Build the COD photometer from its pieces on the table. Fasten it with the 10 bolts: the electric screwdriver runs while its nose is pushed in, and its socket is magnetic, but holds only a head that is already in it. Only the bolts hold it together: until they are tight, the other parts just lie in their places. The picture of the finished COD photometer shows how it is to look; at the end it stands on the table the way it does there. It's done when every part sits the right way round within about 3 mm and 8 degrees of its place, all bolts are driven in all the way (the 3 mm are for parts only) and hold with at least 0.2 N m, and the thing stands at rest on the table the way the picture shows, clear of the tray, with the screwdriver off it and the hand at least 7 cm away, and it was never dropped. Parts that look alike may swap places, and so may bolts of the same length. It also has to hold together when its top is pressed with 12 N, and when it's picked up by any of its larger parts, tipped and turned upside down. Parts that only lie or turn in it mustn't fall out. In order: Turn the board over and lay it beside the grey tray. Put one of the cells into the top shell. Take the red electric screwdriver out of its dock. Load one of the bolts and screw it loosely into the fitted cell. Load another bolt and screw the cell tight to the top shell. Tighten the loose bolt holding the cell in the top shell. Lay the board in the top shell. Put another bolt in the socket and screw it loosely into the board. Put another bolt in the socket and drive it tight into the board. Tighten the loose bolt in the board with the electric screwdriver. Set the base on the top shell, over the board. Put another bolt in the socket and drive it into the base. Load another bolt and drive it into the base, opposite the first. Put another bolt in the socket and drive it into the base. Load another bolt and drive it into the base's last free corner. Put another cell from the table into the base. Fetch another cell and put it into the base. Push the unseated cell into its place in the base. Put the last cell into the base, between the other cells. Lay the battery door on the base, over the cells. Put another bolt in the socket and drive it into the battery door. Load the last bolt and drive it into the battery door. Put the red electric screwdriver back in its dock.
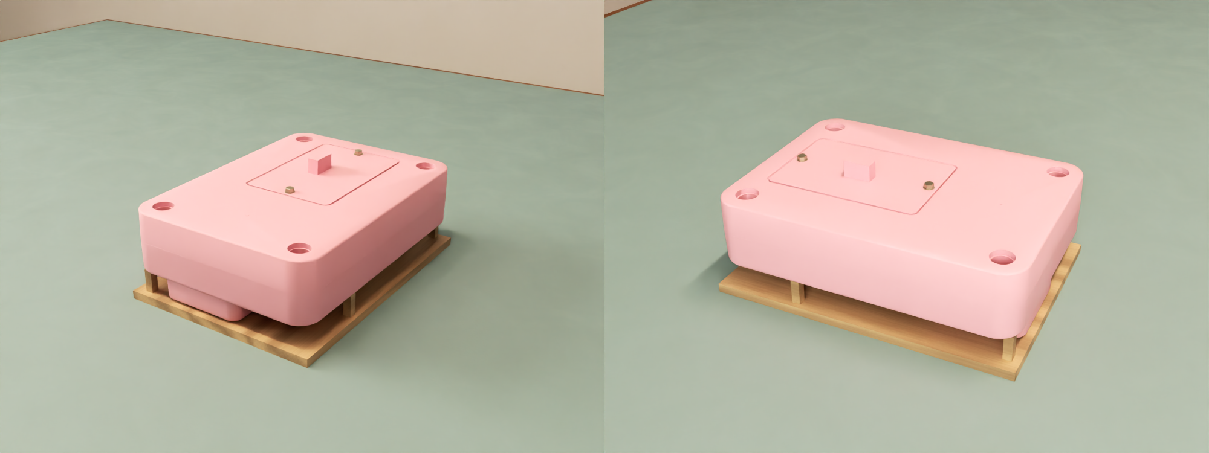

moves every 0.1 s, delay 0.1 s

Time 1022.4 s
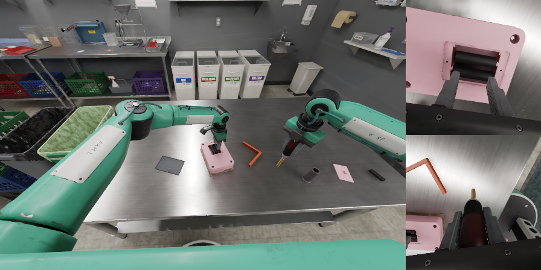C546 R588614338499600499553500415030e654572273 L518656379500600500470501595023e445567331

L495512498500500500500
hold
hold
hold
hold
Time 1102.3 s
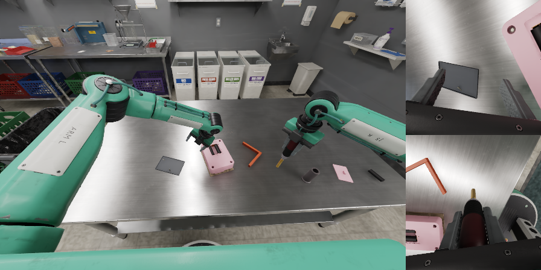C546 R589615338499600499553500415030e654571273 L488645371457588520580547462082e436550331

L499499498 B503482483
B505469472
B507458461
B508449452
B508442446
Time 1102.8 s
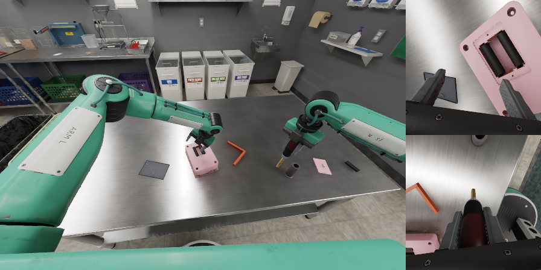C546 R589615338499600499553500415030e655571273 L488645371458588520580547462082e436550331

B509437442
L499498498 B509435440
B508437441
B508441445
B507449452
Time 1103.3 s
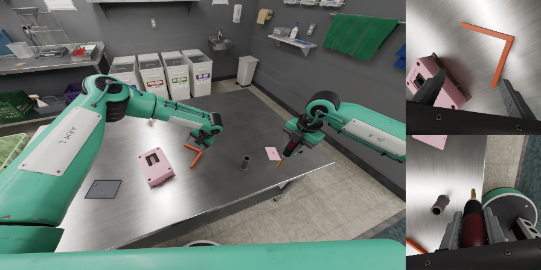C546 R588615338499600499553500415030e653571272 L487645371457588520580547462082e434550330

B506458460
B505468469
B504481481
B502491491
B505492491
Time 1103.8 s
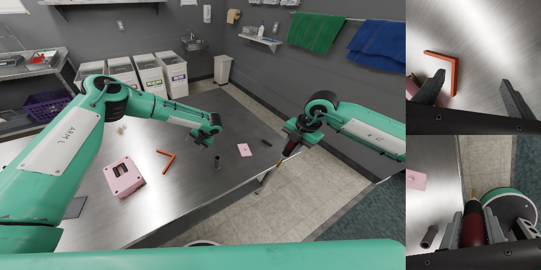C546 R587615338499600499553500415030e653571273 L487645371457588520580547462082e433550331

B512484481
B520472467
B526461455
B530453446
B533448440
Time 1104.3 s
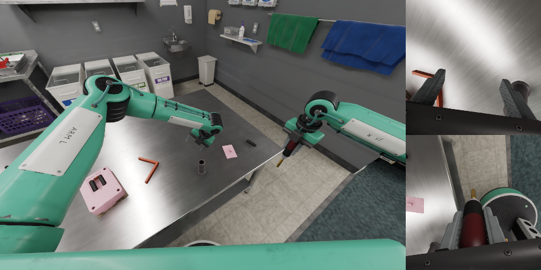C546 R589615338499600499553500415030e655571273 L488645371457588520580547462082e436550331

B535446438
B535445436
B533448439
B530453445
B527459453
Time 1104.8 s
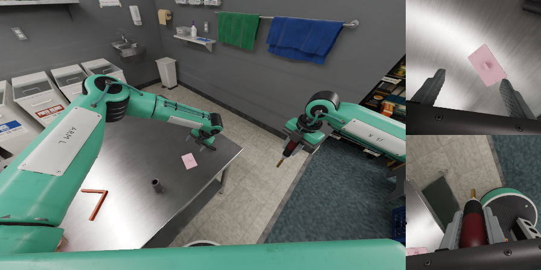C546 R588615338499600499553500415030e654571272 L488645371457588519580547462082e435550330

B521469464
B514480477
B506492490
hold
hold
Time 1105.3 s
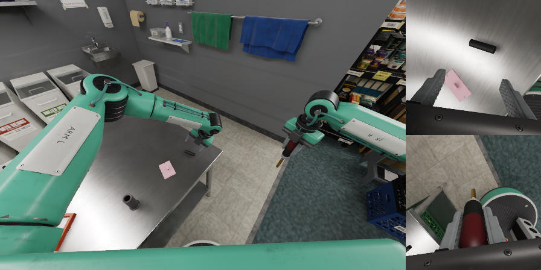C546 R588615337499600499553500415030e653571273 L487645371457588520580547462082e434550330

hold
hold
hold
hold
hold
